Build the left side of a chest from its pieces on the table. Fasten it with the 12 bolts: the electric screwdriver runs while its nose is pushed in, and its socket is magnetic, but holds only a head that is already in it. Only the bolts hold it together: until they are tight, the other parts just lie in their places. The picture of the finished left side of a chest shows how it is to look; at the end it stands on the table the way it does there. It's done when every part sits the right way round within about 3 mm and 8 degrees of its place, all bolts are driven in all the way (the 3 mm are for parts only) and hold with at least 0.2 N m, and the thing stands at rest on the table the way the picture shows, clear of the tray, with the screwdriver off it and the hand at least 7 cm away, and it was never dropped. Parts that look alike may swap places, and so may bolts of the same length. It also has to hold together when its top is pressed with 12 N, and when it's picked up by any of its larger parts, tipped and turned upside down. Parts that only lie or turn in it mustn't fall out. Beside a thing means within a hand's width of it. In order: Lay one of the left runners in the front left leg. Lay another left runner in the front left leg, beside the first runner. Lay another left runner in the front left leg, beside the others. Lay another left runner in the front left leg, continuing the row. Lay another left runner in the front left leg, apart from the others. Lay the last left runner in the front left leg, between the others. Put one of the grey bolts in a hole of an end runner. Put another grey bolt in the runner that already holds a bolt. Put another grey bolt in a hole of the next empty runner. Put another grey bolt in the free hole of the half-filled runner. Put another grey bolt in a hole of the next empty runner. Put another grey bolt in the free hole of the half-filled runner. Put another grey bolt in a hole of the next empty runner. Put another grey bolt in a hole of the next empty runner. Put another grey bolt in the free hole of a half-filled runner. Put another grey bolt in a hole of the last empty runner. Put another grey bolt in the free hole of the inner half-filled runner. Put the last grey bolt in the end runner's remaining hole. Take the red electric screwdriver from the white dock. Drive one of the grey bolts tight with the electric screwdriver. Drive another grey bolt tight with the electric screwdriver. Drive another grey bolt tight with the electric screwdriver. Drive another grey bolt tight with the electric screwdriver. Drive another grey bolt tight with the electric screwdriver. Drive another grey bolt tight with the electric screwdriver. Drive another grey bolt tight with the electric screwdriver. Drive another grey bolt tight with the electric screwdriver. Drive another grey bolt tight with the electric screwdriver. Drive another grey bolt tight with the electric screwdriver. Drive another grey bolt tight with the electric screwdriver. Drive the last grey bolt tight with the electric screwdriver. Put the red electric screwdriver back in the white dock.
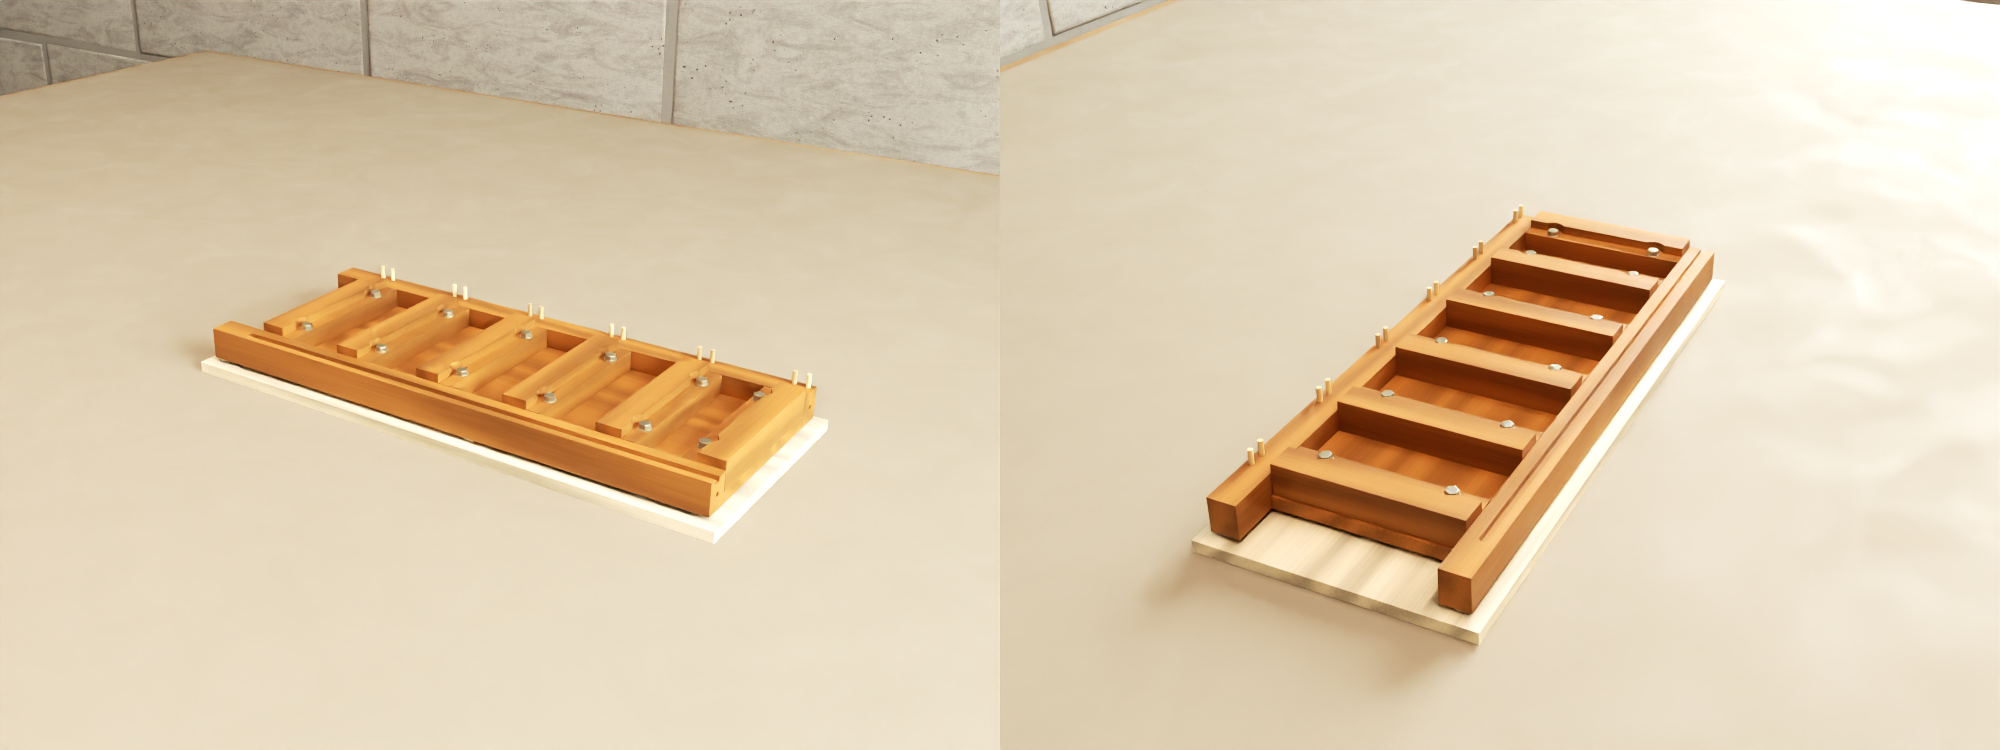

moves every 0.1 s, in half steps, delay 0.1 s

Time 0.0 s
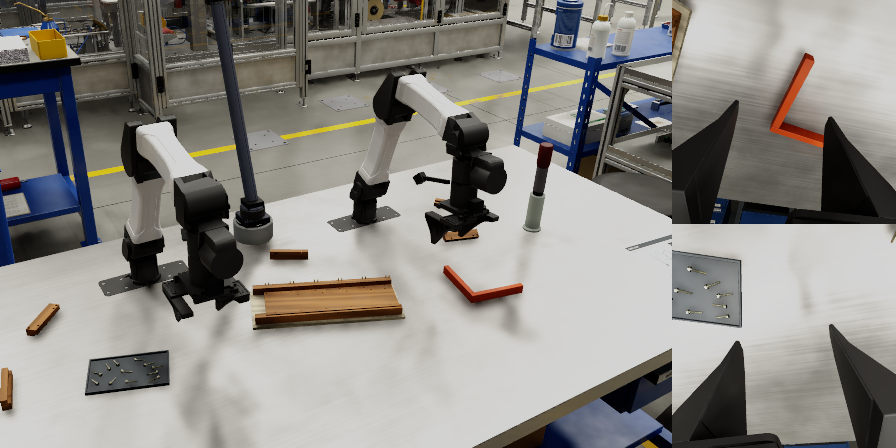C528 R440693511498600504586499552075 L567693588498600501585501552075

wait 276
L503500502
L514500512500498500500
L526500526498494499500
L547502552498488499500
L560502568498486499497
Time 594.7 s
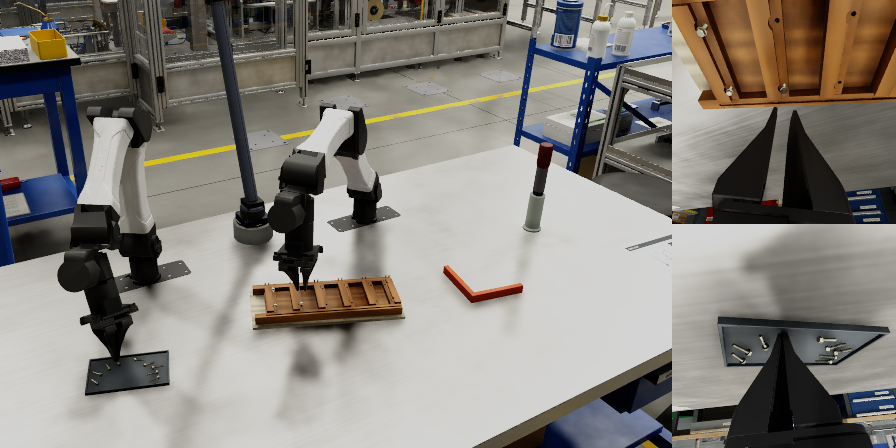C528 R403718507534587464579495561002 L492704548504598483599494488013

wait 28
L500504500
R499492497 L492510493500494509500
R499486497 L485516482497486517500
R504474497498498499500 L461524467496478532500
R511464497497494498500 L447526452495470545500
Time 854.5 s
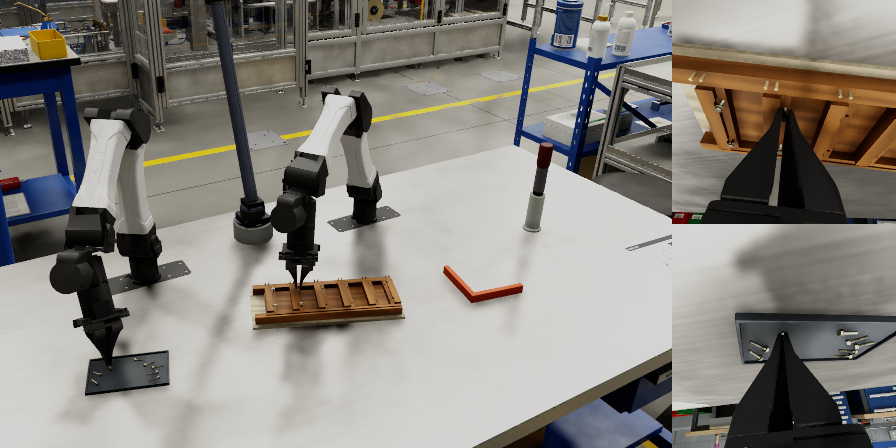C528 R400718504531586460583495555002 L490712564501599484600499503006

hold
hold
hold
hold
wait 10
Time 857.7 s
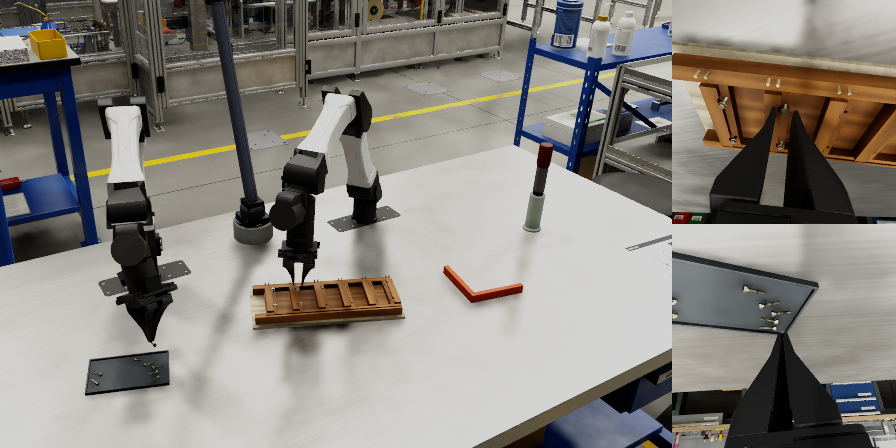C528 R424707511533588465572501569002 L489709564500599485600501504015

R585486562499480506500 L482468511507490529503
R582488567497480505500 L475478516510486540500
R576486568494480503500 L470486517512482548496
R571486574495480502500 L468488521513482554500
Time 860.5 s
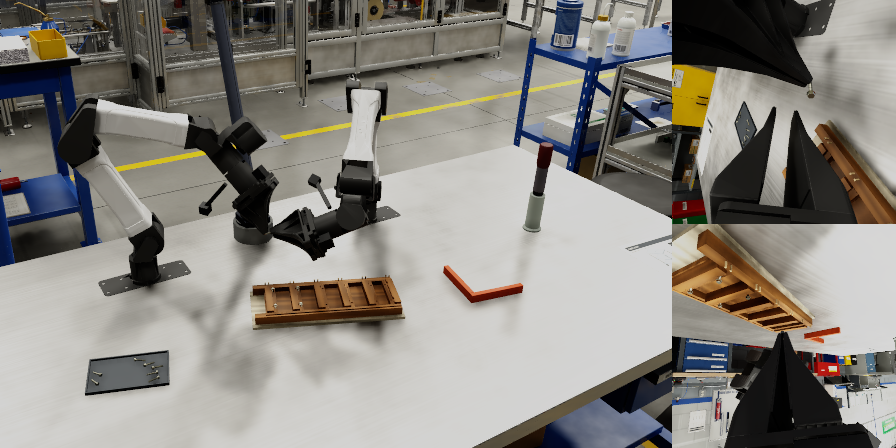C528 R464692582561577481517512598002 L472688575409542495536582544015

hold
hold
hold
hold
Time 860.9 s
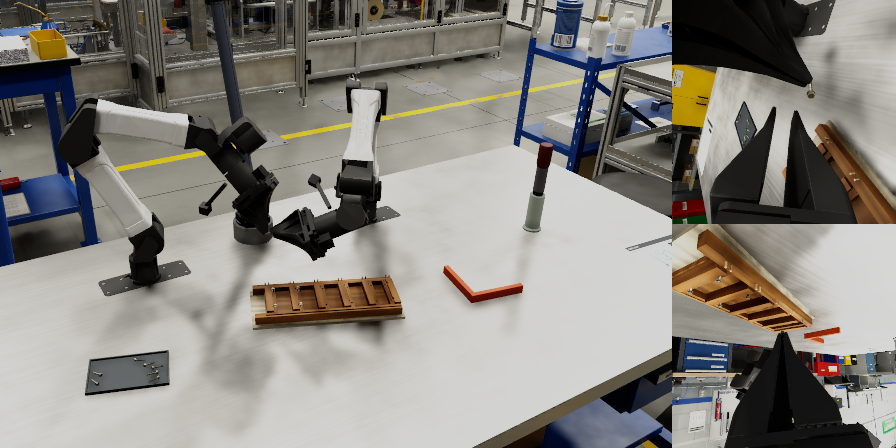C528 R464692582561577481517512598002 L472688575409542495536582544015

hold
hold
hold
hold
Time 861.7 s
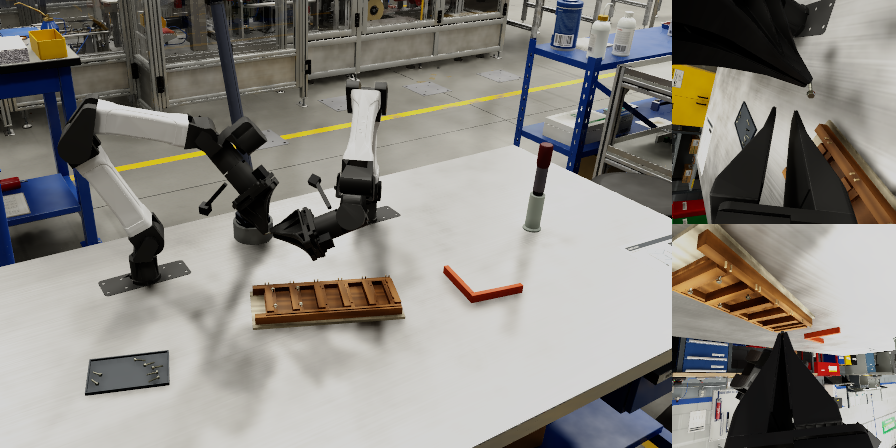C528 R464692582561577481517512598002 L472688575409542495536582544015

hold
hold
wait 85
L500502504
L504502509
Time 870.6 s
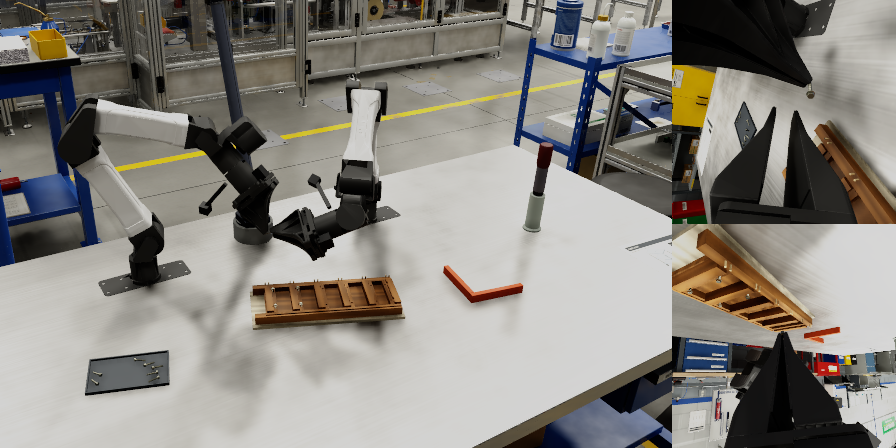C528 R464692582561577481517512598002 L472688575409542495535582544015

L504504518
L503506523499498502500
L501506523
L498506520
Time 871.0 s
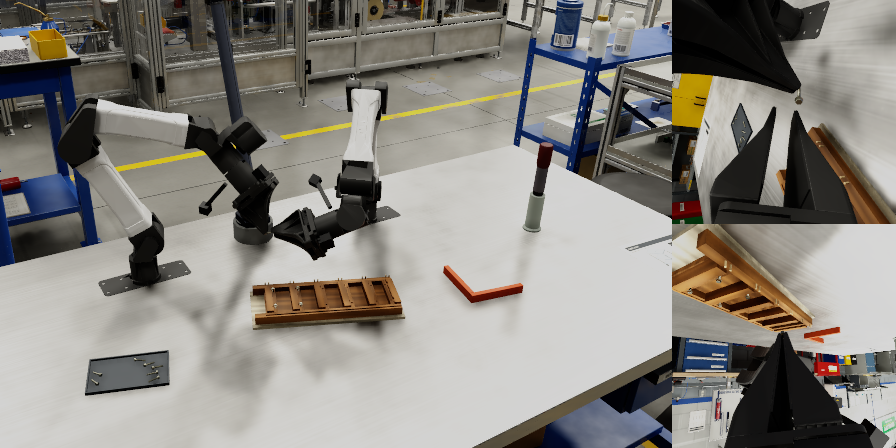C528 R464692582561577481517512598002 L473689578409542495535582545015

L495506513498500499500
L491506508
L487506507
L488504505
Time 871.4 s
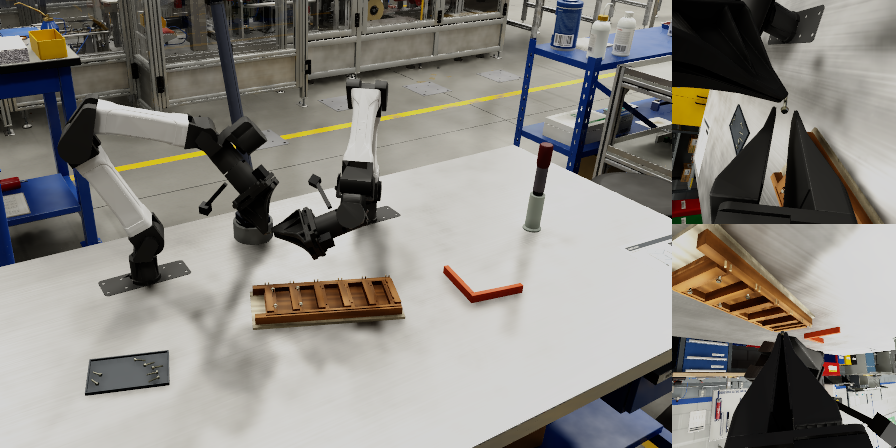C528 R464692582561577481517512598002 L471691581409542494535582544015

L492502502
hold
hold
L499500502498498499495
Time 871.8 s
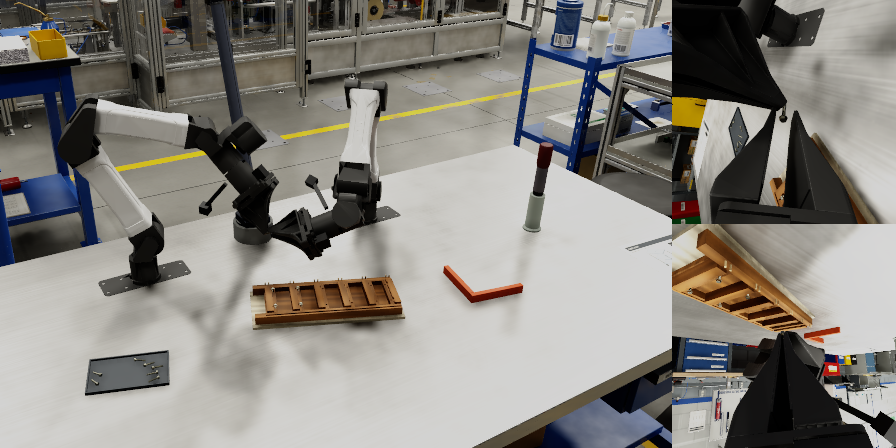C528 R464692582561577481517512598002 L470691581409542494535582545015

hold
hold
L498498499
L498498499499500497497
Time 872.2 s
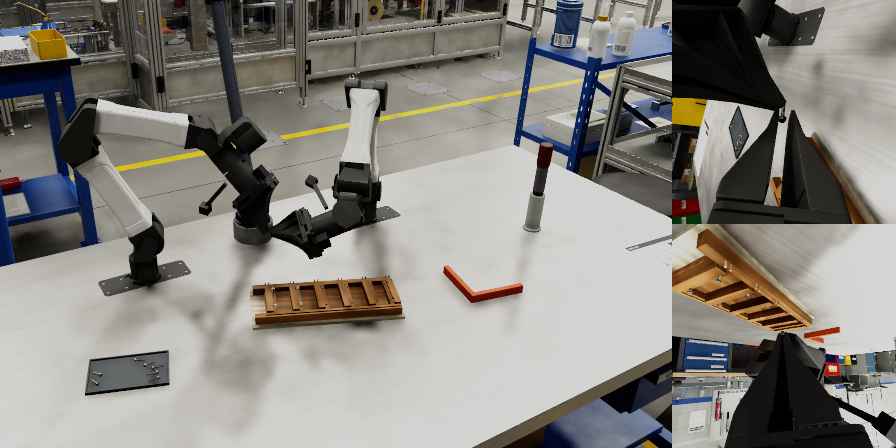C528 R464692582561577481517512598002 L470692581409542494535583545010

hold
L498498499498500499497
hold
hold
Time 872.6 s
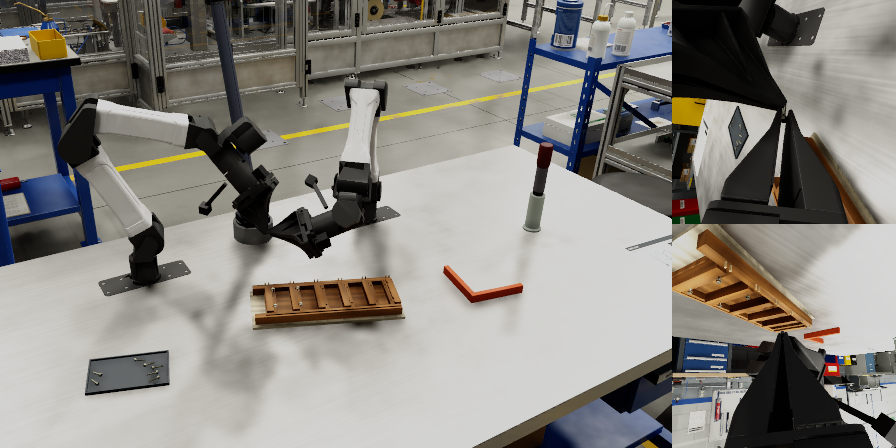C528 R464692583561577481516511598002 L470691581409542494535582545006

L498500499498500499504
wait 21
R500498500501500498515
R504498500501500498504 L500500500
R505500503500500500495 L500500500500500500500
hold
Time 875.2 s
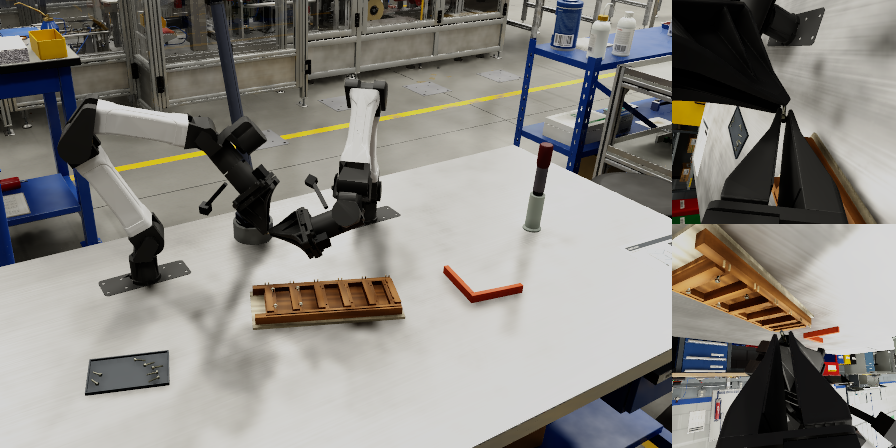C528 R464692583561577482516511598009 L471691581409542493535582545006

hold
R502494497499502497500 L499500502
R498488499
R491480500 L497502501
R487478495500502500500 L499506493498500495500
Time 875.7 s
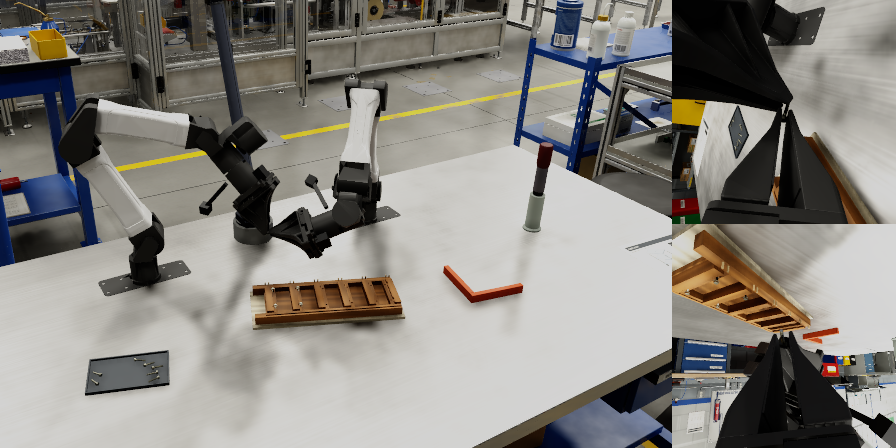C528 R464691583561577481516511598010 L470691581409542494535582545006

R485482482497504505500 L503516479495500484500
R488490461496506511500 L509528459489500471500
R492500433496510519500 L516540443483502456500
R495510412497512521500 L528548433481506444500
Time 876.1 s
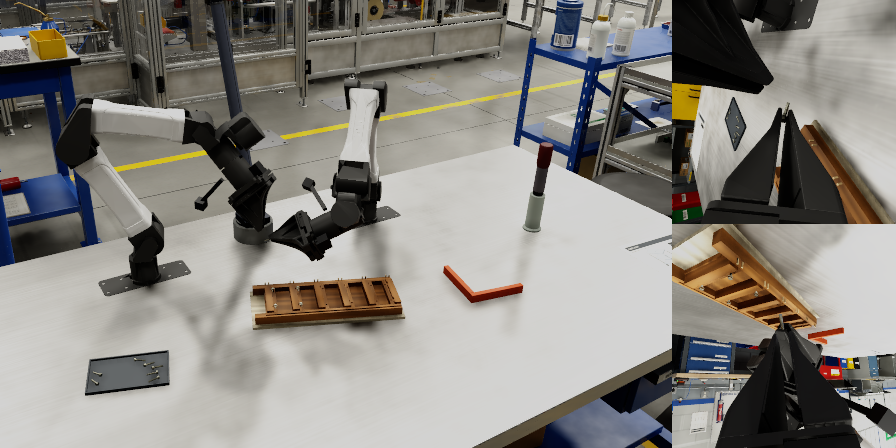C528 R461689578556579478519514597010 L471695575416554490546579541006

R493514402499512522500 L540548433483510437500
R488512399502512522500 L552544440484512434500
R483512401504510518500 L563534449486516435500
R474516400506510517500 L571526455489518434500
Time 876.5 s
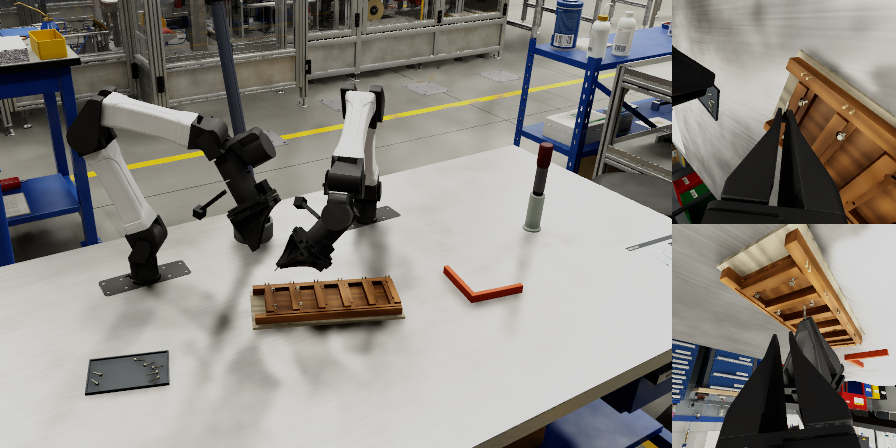C528 R460691561544586473525518595010 L478702563440579485573561530006

R466518401507510516500 L577516461492520433500
R460520404508510514500 L578506468495522435500
R454520407510510510500 L577498473497524441500
R447522411513510510500 L569500479499522449500
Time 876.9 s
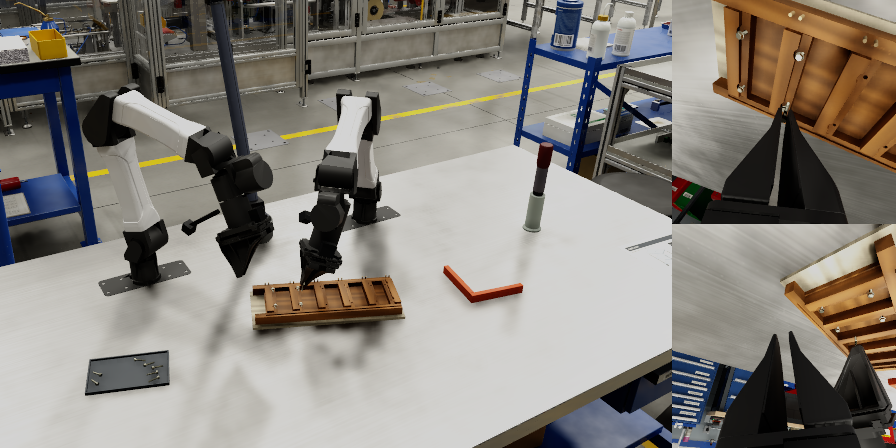C528 R454695541532591473530517594010 L493705554479596484596524516006

R442520415512510507500 L553506488501516462500
R439518422510510506500 L531514494502510476500
R433518428511510504500 L511518497500504488500
R428520432512510502500 L502516497
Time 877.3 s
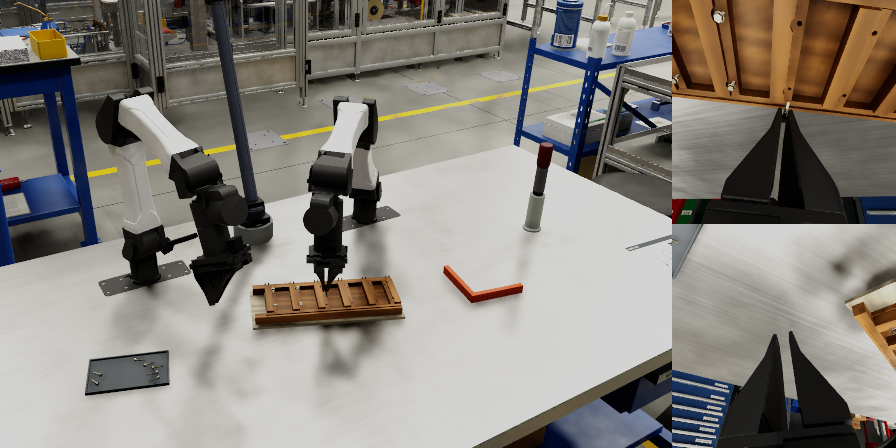C528 R443699524525594478537512592010 L504706551505599484600496505006

R422522438512510500500 L498512499500502500500
R418522442511510497500
R414522445510510494500
R410522447508510493500
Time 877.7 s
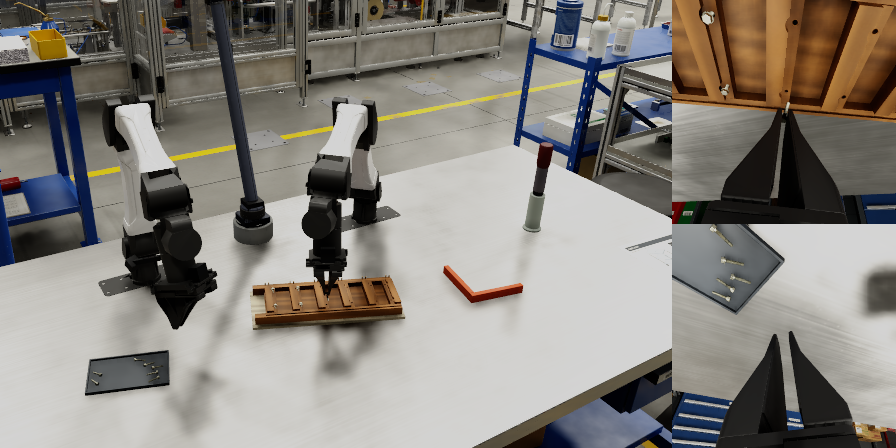C528 R426703510524596484544504589010 L504707550506598483600495504006

R406524454508510493500
R408522464507510492500
R409522470505510491500
R419520477505510491500
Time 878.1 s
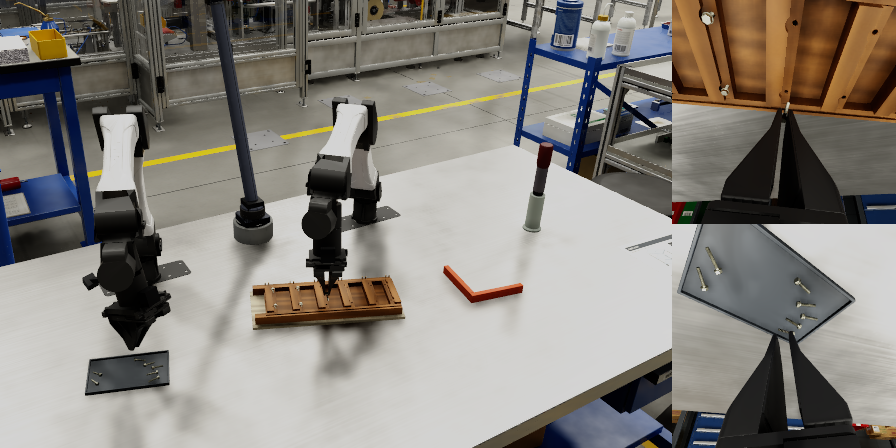C528 R408708501528595486551498586010 L504707550506598483600495504006

R438516483504508493500
R461510492
R480504498
R494502499501500498500
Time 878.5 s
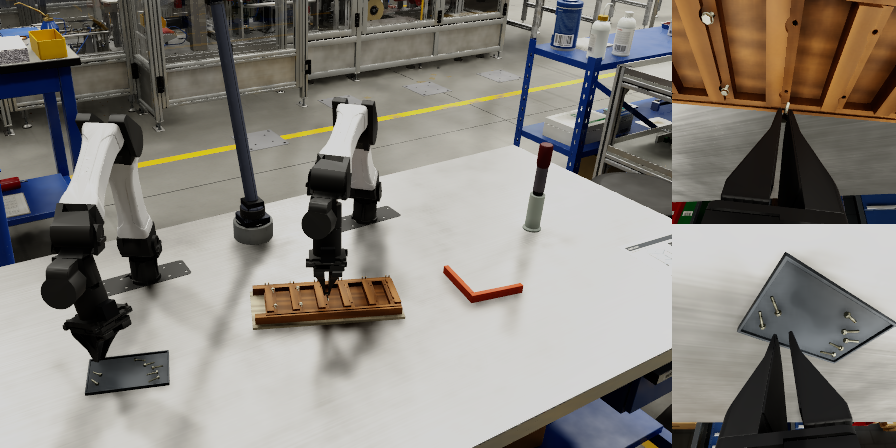C528 R397710498530594486555495583010 L504707550506598483600495504006

hold
hold
hold
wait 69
R500502500502500501503
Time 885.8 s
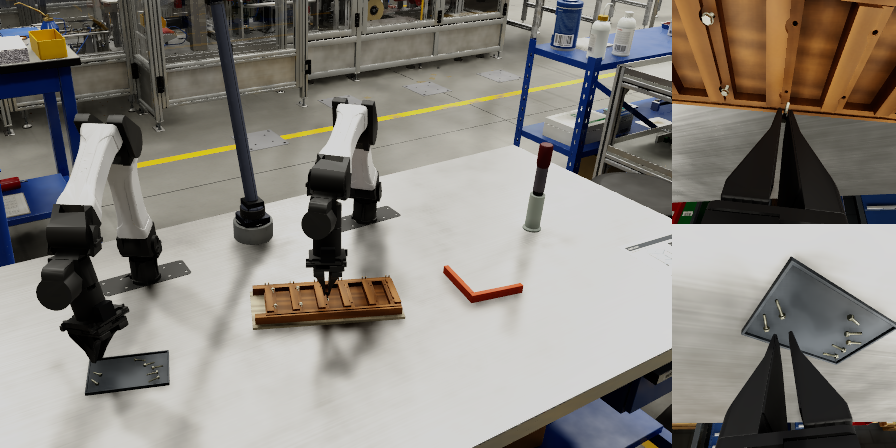C528 R397711498531594486555494583010 L504708550506598483600495504006

R503504499506500506500 L500504500500502504500
R504508500511500513496 L500502500500502512500
R507516499517498523500 L498504499501504523500
R505522498523498533497 L501504498499504530500
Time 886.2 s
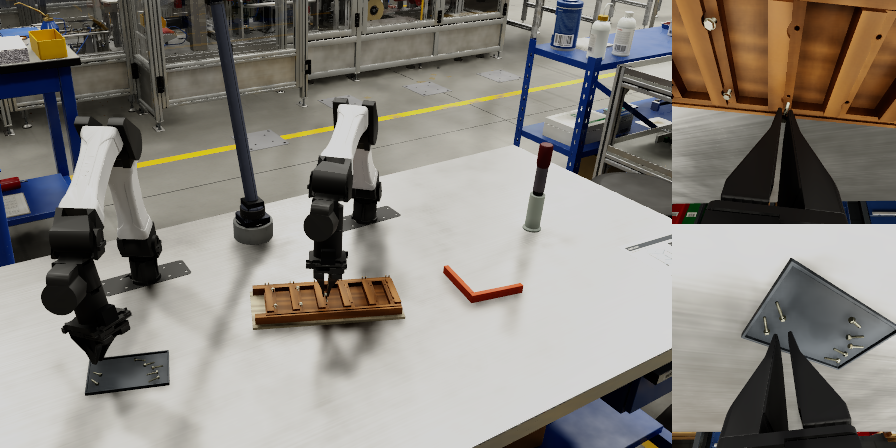C528 R398712498522597492555494583008 L504709551498599485600503503006

R504520497523498533500 L502502497498504529500
R503516499516500525497 L500500496496502523500
R500510500508500514500 L499502497497502514500
R498508499 L500502500
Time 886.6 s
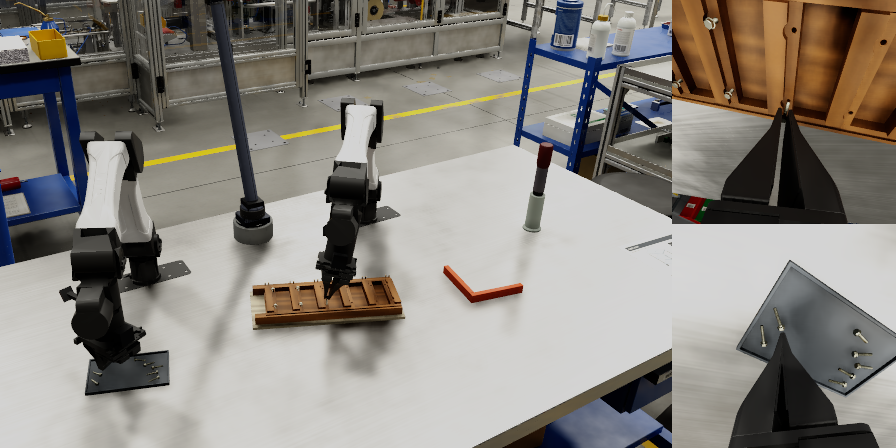C528 R398715498506600503555494583000 L504710550483597485598518502006

R499510497 L499502502
R503514499 L500502504
R502514501 L503502506
R501512503 L500502509
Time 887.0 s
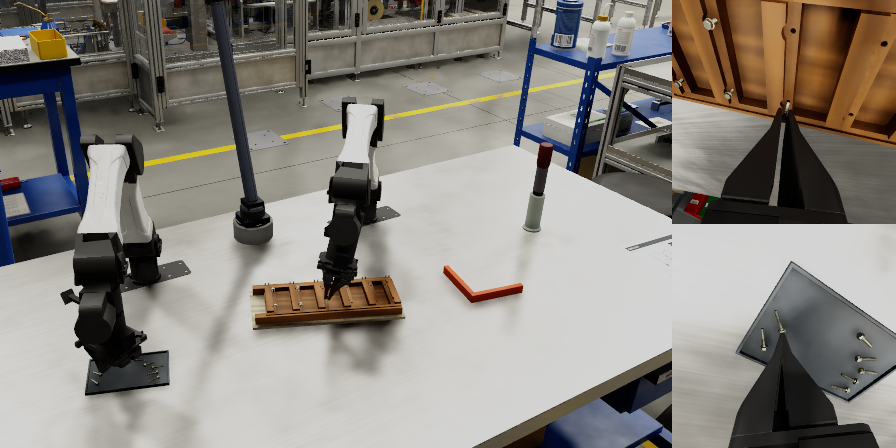C528 R398717497505600504555494583000 L504711551482597483598519501006

R503510504 L501502510
R504508505 L499502511
R504506505 L496502511
R506504506 L498500512
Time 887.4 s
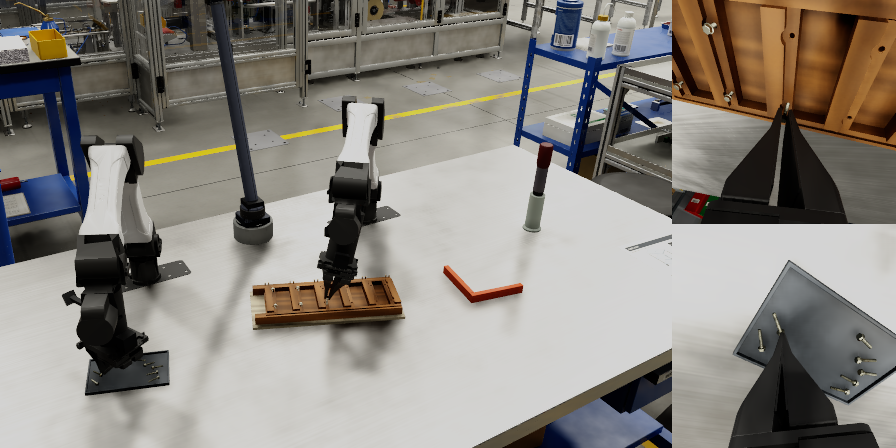C528 R399717498505600503555494583000 L504711551482597483598519501006

R507500504 L497498514
R505494503499500502500 L497498514
R503488499 L499500513506500501500
R503482499 L503502511
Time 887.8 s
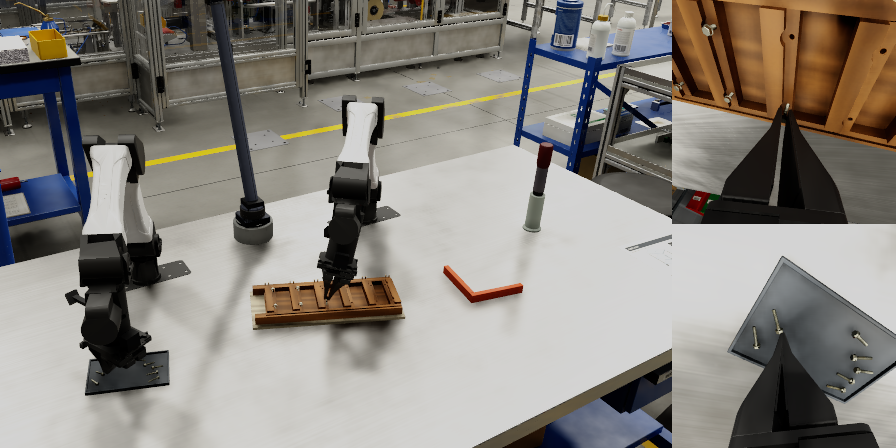C528 R400717498505600504555494583000 L504711551482597482598519501006

R501482498 L500502509
R499484497 L499504506
L501504503
L502504501
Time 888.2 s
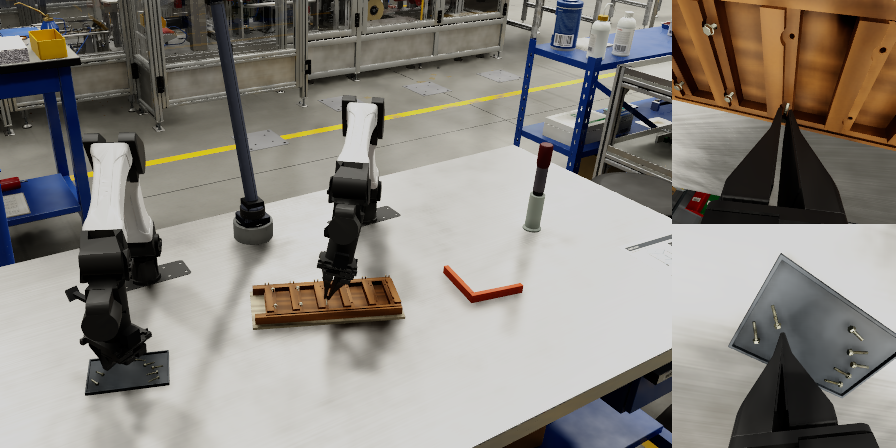C528 R400715498505600504555494583000 L504711551482597483598519501006

R501492498 L501504498
L501502498
L500502496
L501502494
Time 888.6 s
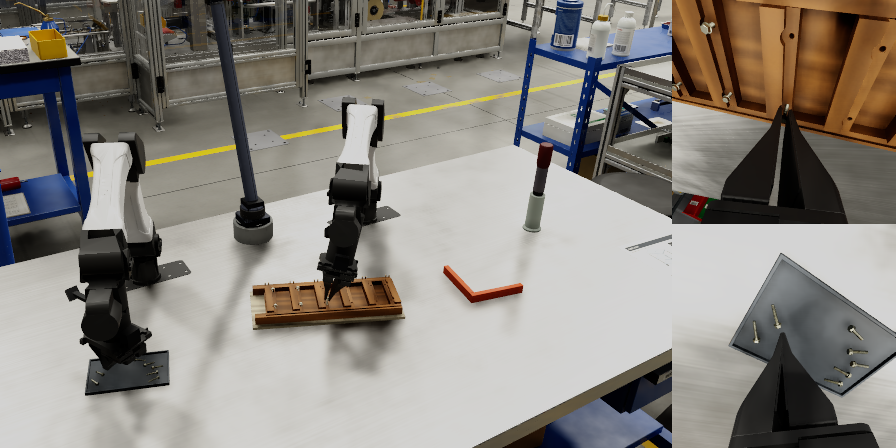C528 R400715498505600504555494583000 L504712551482597485598519501006

L500506496
L498508499500500500500
L497506501
L501502503498500499500
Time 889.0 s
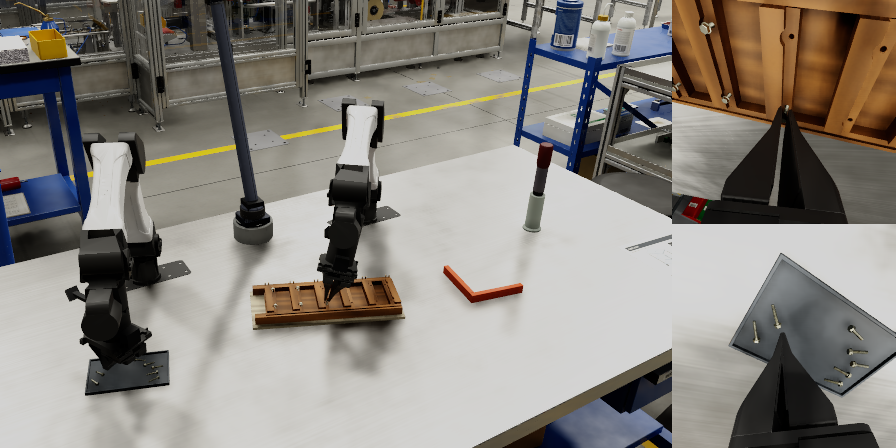C528 R400715498505600504555494583000 L504712551482597485598519501006

hold
L500498504
hold
hold
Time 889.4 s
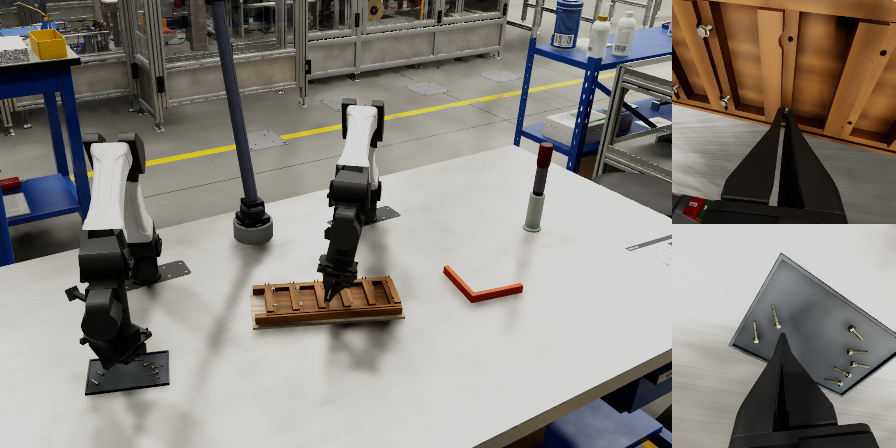C528 R400715498505600504555494583000 L504712551482597484598519501006

hold
hold
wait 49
R498490499497500496514 L499496502
R495488502489500482508 L499498502
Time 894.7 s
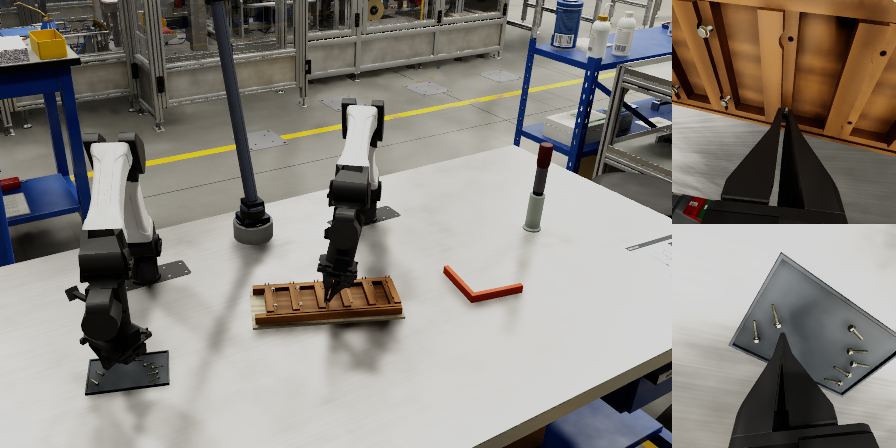C528 R400715498506600503555494583009 L504713551482597485598519501006

R490486506481500469500 L499498502500500500507
R483482506475500463500 L498498503
R485478503476500466505 L494498503498502499514
R493484501482498479500 L498498503498502499504
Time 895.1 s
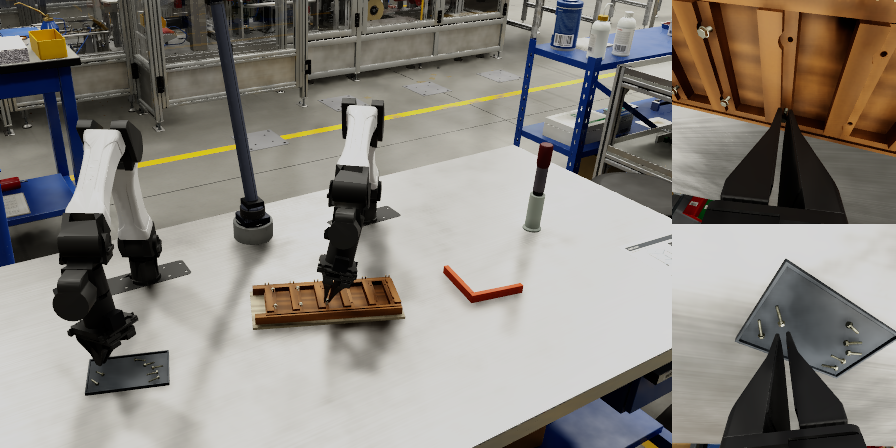C528 R397711498528595489554494584011 L503713551482597484598519501020

L499496502500500500495
R499498502499500497500
hold
R502498501 L500490500
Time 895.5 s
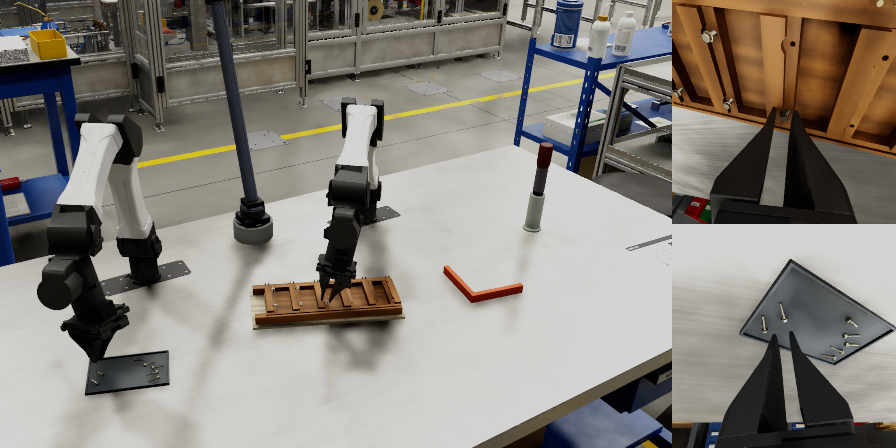C528 R397711499531594486554495584011 L503713552481597485598519501015

L501482498
L502472497
L499462497
L498462499498500499503
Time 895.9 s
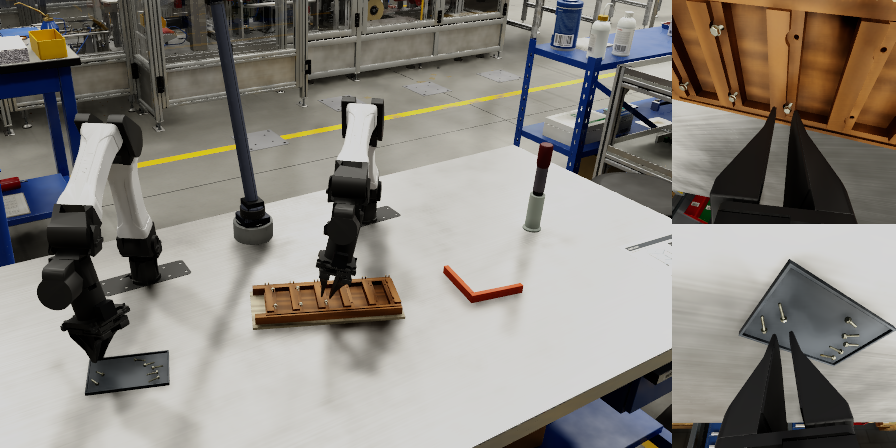C528 R397711499531594486554495584011 L503708551481597485598519501015

L502470501
L502480501498500499495
hold
hold
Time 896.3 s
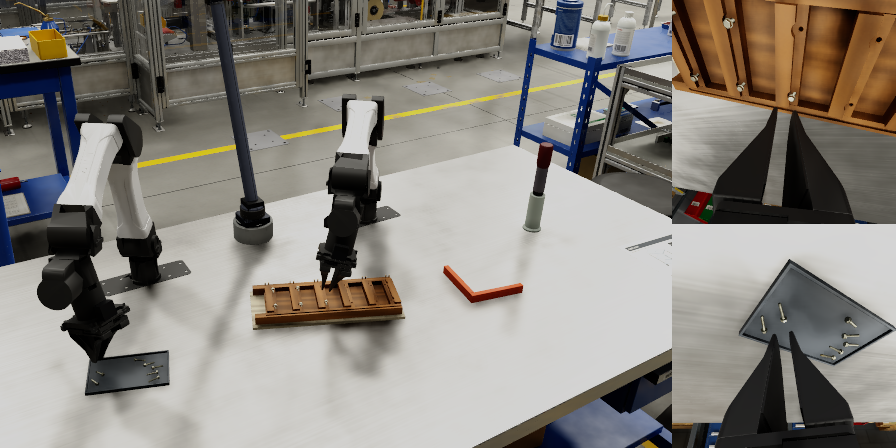C528 R397711499531594486554495584011 L503706552481597485598519501013

hold
L499490497
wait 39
R502502501497502496500
R501506503493504492500
R500512504490506485500
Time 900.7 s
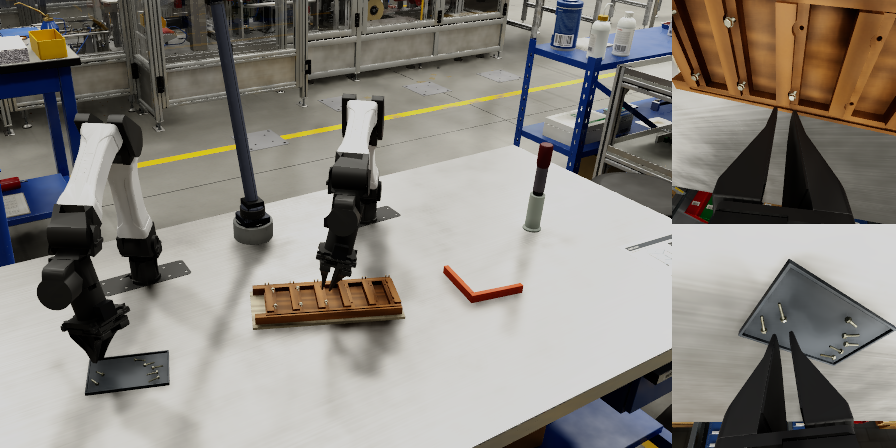C528 R397712499533593484555495584011 L503706552481597485598519501013

R500516504486508480500
R500518504486508480500
R500518504487506481500
R502514501491504488500
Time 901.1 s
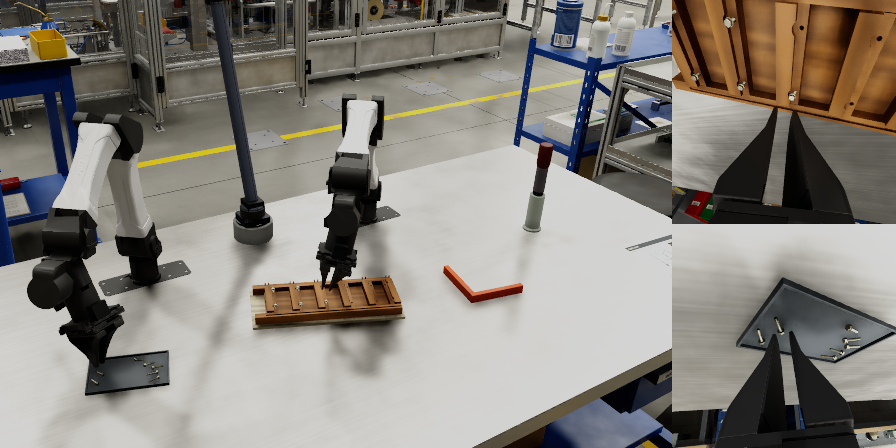C528 R397715500543587475558494581011 L503706552481597485598519501013

R502512501
R502514501499500497500
R502516501499500497497
R500516500501500498500
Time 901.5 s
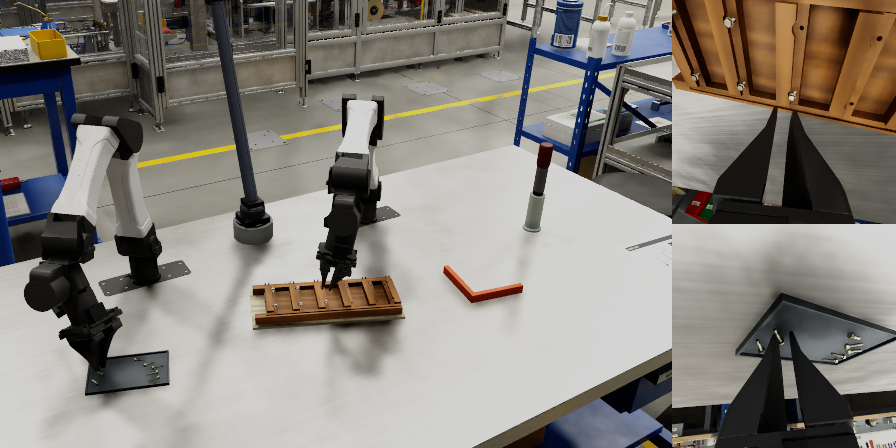C528 R397717499545585472559495580006 L503706552481597485598519501013

hold
R504514509
R505510507504500497497
hold
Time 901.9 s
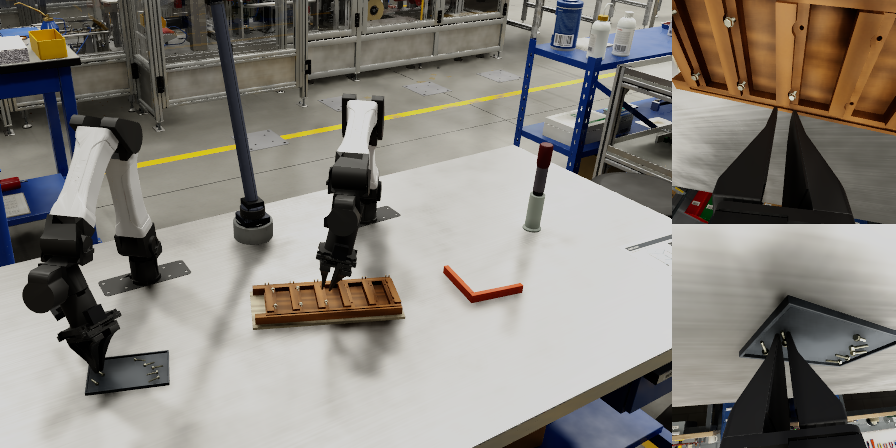C528 R397718499545585472559495581002 L503706552481597485598519501013

R501512507503500499500
hold
hold
hold
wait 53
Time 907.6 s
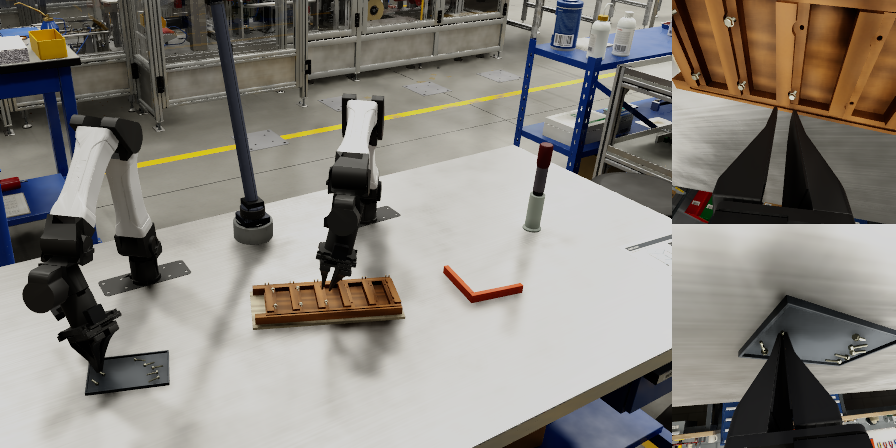C528 R397718499545585472559495581002 L503705552481597485598519501013

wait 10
R502504505 L500494500
R502492501500500500500 L500498500500500500500
R505478503500498500500 L502500501
R511464501499498502500 L497500501
R529456502500496504500
R550456505501492507500
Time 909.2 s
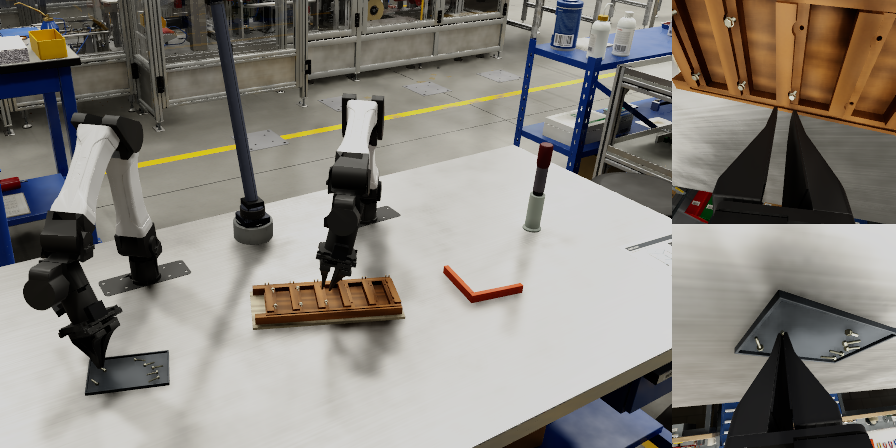C528 R399714500545585474558494581002 L503705552481597485598519501013

R572466520502490508500
R589478534503488511500
R597482543500486512500 L494500503500498504500
R596484545499488511500 L486498508502494513500
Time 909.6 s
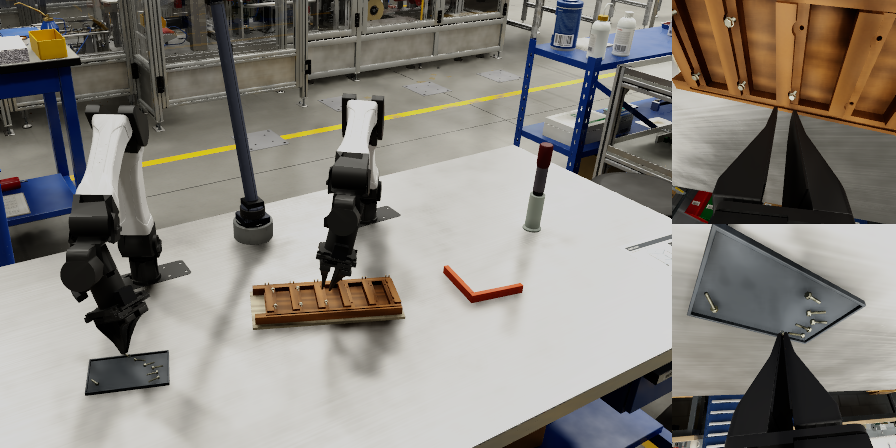C528 R411709503542588478553496585002 L503705552481597485598519501013

R592484549497488510500 L470492517504490525500
R587484554495488509500 L458486522505486535504
R582482562493488508500 L448478528508484543500
R578480565494490506500 L444474530510482547497
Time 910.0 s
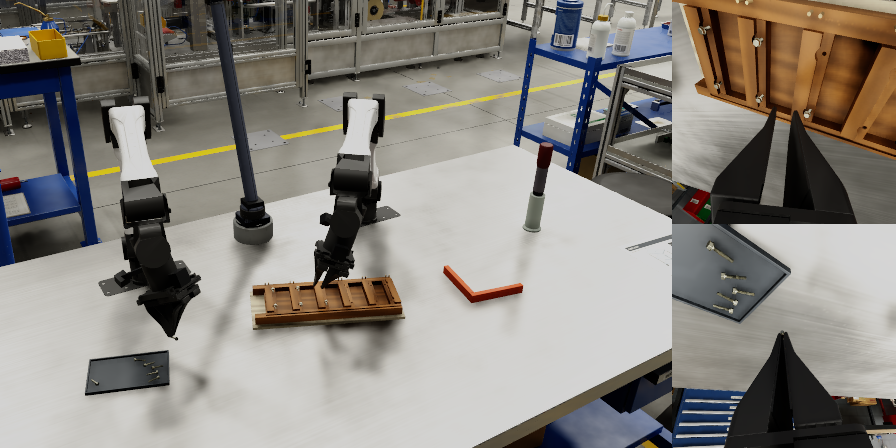C528 R432705514538590480543502590002 L497705556464593487593537509017

R575478570494490503500 L446468534514482549500
R571478577492490502500 L450462536515482550500
R564480582490490501500 L454458536516484548500
R560482584489490499500 L458456538516486548500
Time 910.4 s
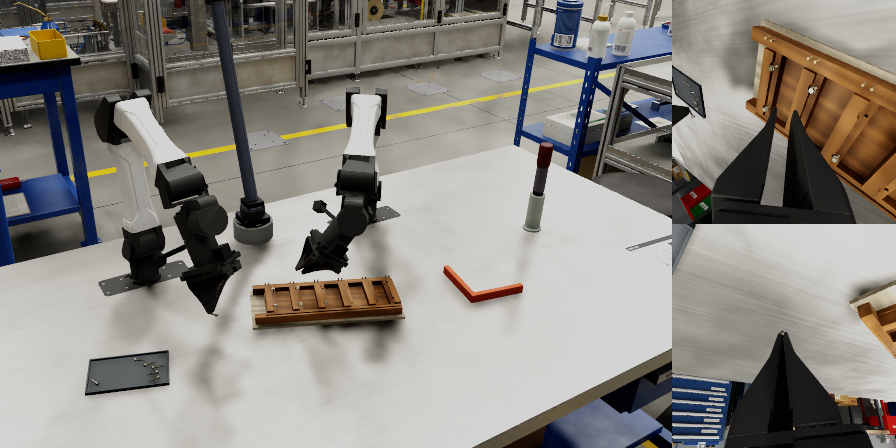C528 R447701528538590478536508593002 L486699563437577491574563524014

R555484590491488495500 L463452541518488549500
R548482594492490493500 L469448542519488548504
R542480597492490491500 L474452538518490542500
R535480600491490488500 L475462532513494535497
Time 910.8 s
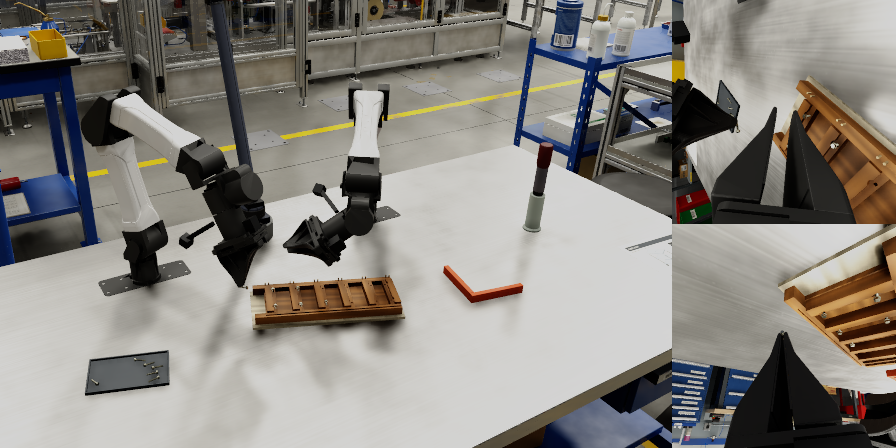C528 R457698544542588476529511595002 L480692571418557494551578537018

R526482604493490487500 L473478519508496523500
R523482605494490485500 L473496508
R514482602497488485500 L474504501
R504482599498488483500 L480504498
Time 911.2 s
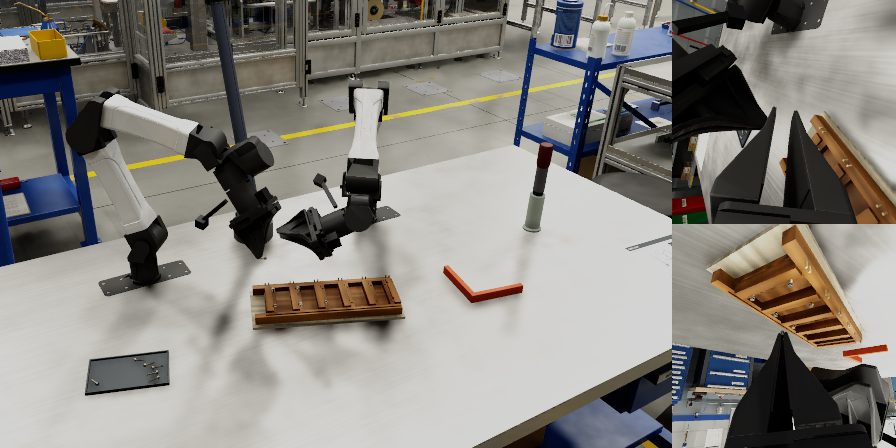C528 R464694567553581477522514597002 L474688575410543494536582544015

R499486580500492484500 L489502499500500500500
R504488578509488484500
R514488572
R518488565519482490500
